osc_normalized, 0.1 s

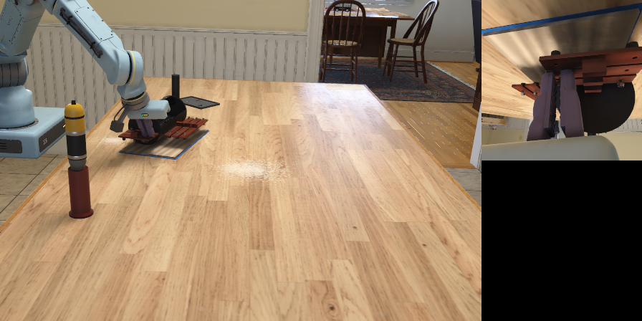R 550 -272 61, 18 35 -92, -97 23 -11, 6. Base. Camera 844 -1648 488, -3 94 -34, 100 4 3

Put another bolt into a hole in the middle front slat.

[0.000, 0.000, 0.000, 0.000, 0.000, 0.000, 0.72, 0.000, 0.000, 0.000]
